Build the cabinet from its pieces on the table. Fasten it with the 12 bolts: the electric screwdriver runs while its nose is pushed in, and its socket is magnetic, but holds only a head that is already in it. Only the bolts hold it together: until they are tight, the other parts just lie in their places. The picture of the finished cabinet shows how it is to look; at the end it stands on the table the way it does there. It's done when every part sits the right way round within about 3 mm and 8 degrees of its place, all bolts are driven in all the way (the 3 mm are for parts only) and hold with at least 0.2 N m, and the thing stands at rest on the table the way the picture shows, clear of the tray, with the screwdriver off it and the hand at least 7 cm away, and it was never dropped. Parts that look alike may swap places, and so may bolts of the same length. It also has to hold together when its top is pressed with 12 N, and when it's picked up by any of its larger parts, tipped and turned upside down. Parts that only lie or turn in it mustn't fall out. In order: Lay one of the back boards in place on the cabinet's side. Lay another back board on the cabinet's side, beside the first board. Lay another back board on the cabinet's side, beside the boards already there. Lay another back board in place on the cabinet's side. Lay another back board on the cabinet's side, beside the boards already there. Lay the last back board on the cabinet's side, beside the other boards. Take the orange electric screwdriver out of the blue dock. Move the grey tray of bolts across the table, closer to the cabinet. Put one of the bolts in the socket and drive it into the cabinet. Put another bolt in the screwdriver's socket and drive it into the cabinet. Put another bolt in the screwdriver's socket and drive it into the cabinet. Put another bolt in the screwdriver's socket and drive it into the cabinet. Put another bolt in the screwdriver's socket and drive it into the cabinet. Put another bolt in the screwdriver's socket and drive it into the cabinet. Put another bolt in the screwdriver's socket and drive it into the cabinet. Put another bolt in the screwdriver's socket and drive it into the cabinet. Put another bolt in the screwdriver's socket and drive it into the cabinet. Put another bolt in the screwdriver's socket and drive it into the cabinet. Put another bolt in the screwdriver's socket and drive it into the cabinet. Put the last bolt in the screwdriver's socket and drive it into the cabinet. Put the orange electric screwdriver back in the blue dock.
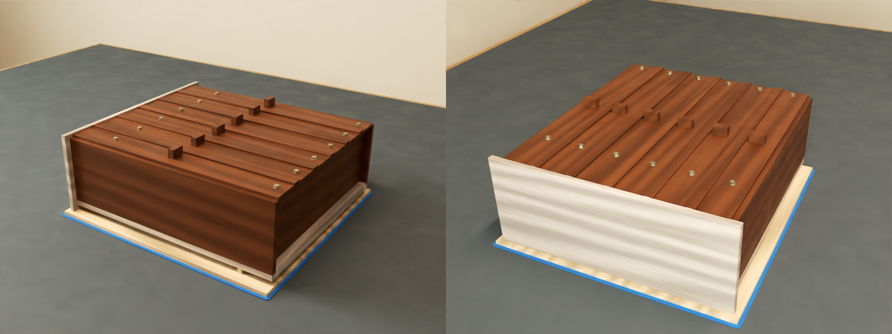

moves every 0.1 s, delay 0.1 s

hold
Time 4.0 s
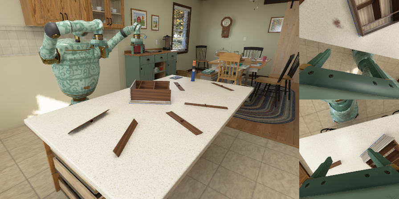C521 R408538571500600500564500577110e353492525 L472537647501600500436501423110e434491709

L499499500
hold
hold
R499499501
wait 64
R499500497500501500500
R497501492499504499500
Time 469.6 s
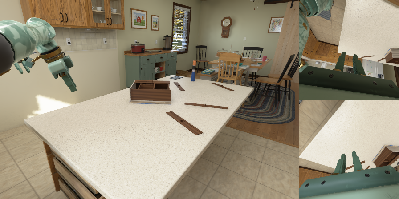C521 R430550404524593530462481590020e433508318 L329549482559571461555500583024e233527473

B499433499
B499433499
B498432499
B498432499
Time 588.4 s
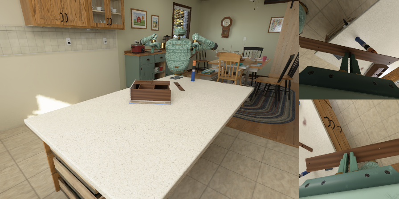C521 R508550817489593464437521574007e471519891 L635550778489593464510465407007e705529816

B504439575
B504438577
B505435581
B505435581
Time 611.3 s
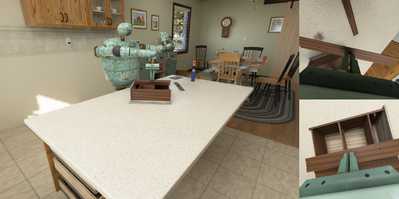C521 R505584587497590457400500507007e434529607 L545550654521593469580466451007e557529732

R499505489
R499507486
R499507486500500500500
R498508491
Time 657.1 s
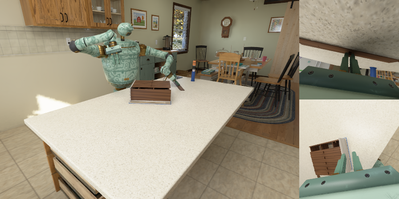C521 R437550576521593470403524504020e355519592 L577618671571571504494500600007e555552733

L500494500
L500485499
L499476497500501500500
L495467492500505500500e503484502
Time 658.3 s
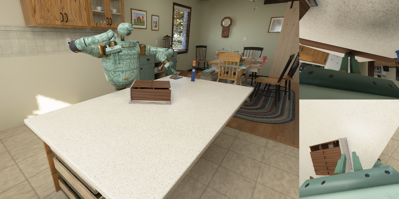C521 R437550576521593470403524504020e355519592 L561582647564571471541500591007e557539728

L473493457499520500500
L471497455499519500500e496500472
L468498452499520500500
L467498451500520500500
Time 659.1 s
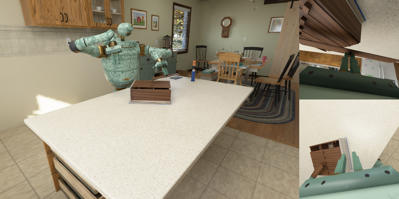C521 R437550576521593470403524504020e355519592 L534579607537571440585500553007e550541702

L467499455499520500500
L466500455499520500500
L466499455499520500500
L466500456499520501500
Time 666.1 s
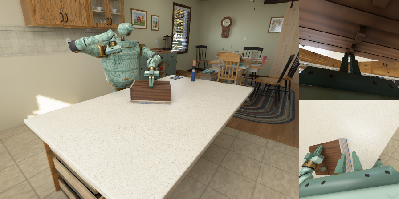C521 R437550576521593470403524504020e355519592 L502590557494571429600500492007e515549667

hold
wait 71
L500500501500500500514
hold
hold
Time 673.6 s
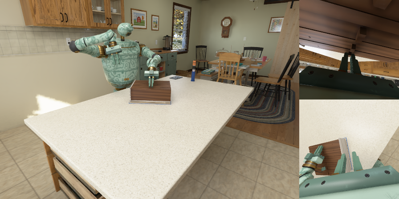C521 R437550576521593470403524504020e355519592 L502591557494571429600500492021e516549667

hold
L499497500
L499494500
L500488501500499501500
L502480503501498502500
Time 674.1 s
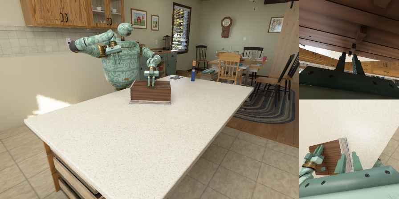C521 R437550576521593470403524504020e355519592 L502589557494571429600500492021e516548667

L506475510502493505500e512484505
L514476520504486511500
L521481531507479517519
L527488539509473522500
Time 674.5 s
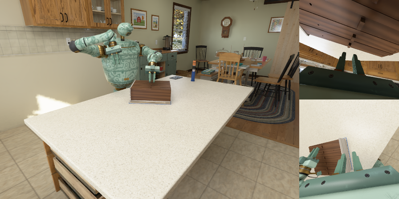C521 R437550576521593470403524504020e355519592 L506579563496573432599512508022e525542672

L530492543509468524529
L532493546509465524500e532488530
L531493546510465523505
L530494545510464522500
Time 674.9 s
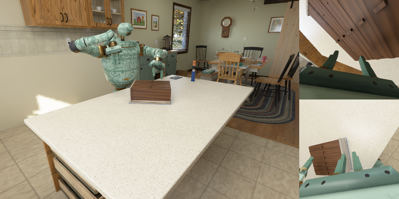C521 R437550576521593470403524504020e355519592 L519576581500581441574539554070e539538684

L531494545509462521500
L532493546508462520500
L532492546508462519500
L533492545508461517500
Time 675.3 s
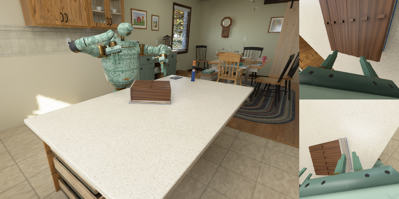C521 R437550576521593470403524504020e355519592 L533573600504588452520546586070e548532698

L532493545508460515500e512481529
L531493546507459514500
L532492547506458513500
L532492546506459512500
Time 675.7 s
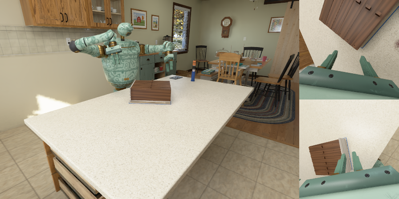C521 R437550576521593470403524504020e355519592 L547569619509593465458535583070e553525711

L532492545506458511500
L532491546506457509500
L532491547505457507500
L533491548504457506500e501485528
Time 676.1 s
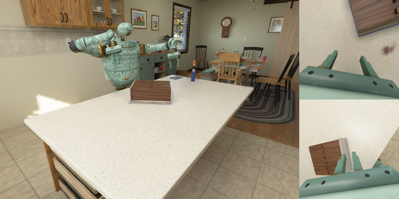C521 R437550576521593470403524504020e355519592 L561566638513597479412521543070e555520724

L533492548504457504500
L532492547504456503500
L531493546503456501500
L532492547503456499500
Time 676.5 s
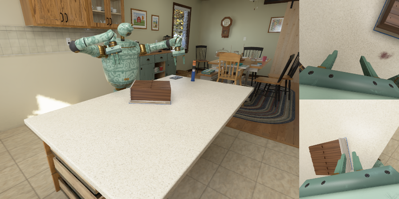C521 R437550576521593470403524504020e355519592 L575562658516598492403514481070e555515735

L531492547502457498500
L530493546502457497500
L531493546502456495500
L531492545501457494500
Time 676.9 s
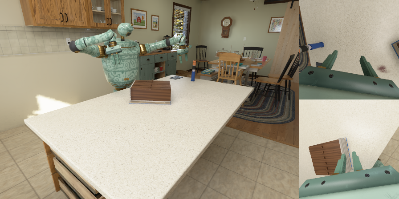C521 R437550576521593470403524504020e355519592 L589559677520598507434518427070e554514743

L532491545501457492500
L532491546501457490500
L533490547500457489500
L533490548499458487500e500503508
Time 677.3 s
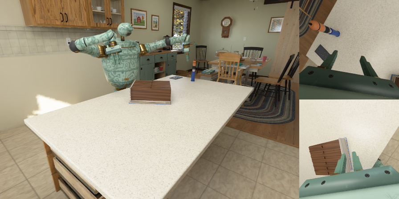C521 R437550576521593470403524504020e355519592 L603556697523595521493523403070e553512747

L533490547499459486500
L533490547499459485500
L530489544499461484500
L528490541500464483500e502504498
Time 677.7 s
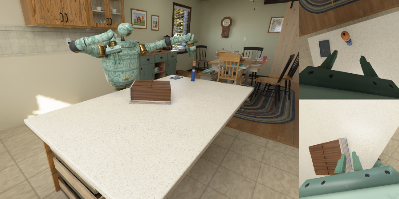C521 R437550576521593470403524504020e355519592 L617552716525591533553515417070e553513749

L524491535500470485500
L516495525499479490500
L509497515500488493500
L504498506501495497500
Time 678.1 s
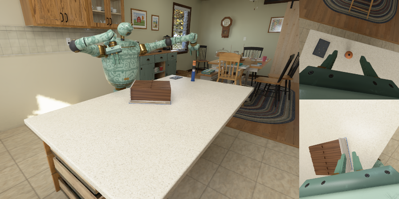C521 R437550576521593470403524504020e355518592 L626549729526587541583502444070e553514748

hold
hold
hold
hold
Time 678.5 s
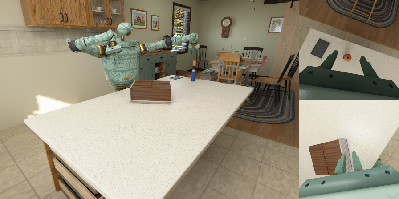C521 R437550576521593470403524504020e355518592 L627548730526586543584501446070e553514747

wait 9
L500503501
L500511500
L500522499
L501535500
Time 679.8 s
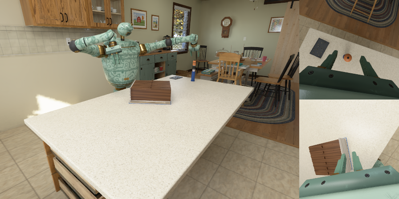C521 R437550576521593470403524504020e355518592 L627554729526586543584501446070e554516748

L501544502499500499500
L501545502
L500540501
L499533500
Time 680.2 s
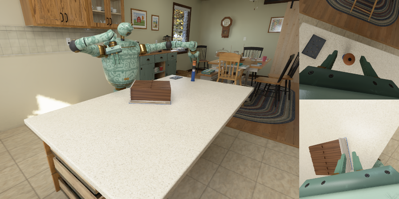C521 R437550576521593470403524504020e355518592 L627572730527586543584500446070e555523750

L499524500
L499514500
L499507499
hold
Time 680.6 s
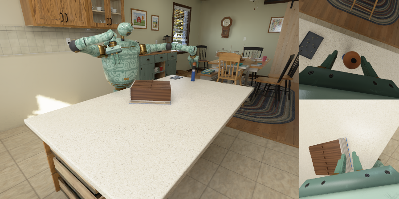C521 R437550576521593470403524504020e355518592 L627580729527586542584500446070e555525751

hold
L500499501500500500460
L500499501500500500460
L500499500500500500460
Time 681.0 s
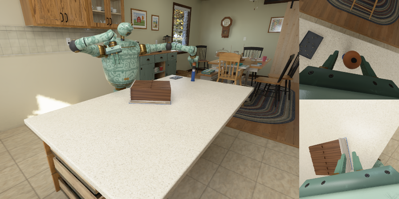C521 R437550576521593470403524504020e355518592 L627580729527586542584500446035e555525750

L499500500500500500465
hold
hold
hold
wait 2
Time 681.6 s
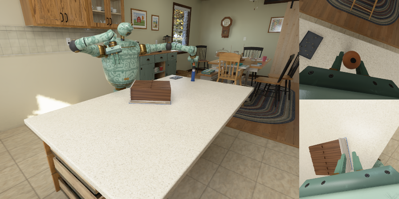C521 R437550576521593470403524504020e355518592 L627580729528586542584500446035e555525751

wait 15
R502500501500499500500 L499499500
R506503504500496502500 L499497500
R512506509500491504513 L500492500
R520510515500486506500 L500483500
R526513519500482507540 L500472499
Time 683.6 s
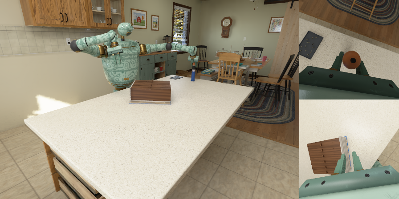C521 R441552579520594472402519495033e361518590 L627578729527587542584500446035e555525750

R530514520500480508540 L500463499
R533515521500479508540 L500457499
R534516521500478508533 L500454499
R535517522500477508536 L499454498500501500500
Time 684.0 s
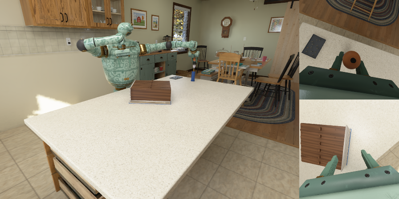C521 R455559587516596477406507465090e377516588 L627563729527587542584500446035e554519749

R537517524501475508500 L494457494500503500500
R539517526502474508500 L487465488501507500500e496485502
R540517527502474507500 L479477479501512500500
R540518528502473507500 L471487472500516500500
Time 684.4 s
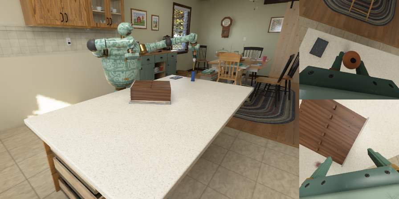C521 R472566598510598485426497433110e398517590 L624546725530586540579500439035e553514750

R539518527503472506500 L464493466500519500500
R539517526503472505500 L460495462500521500500
R539517525504472505500 L459495459500522500500
R538516524504473505500 L459496459500522501500
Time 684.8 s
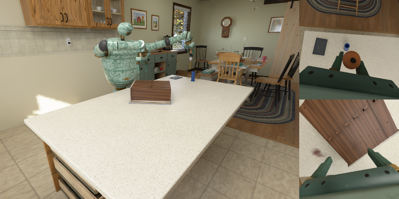C521 R489574609505600492460495409110e419519598 L608544710542586530558500419035e552514756

R537516523503476504500 L460497460500522501500
R531515520503479502500 L460498460500522501500
R521510514503485501500 L459497461499522501500
R511505507502492500500 L458496461499522500500
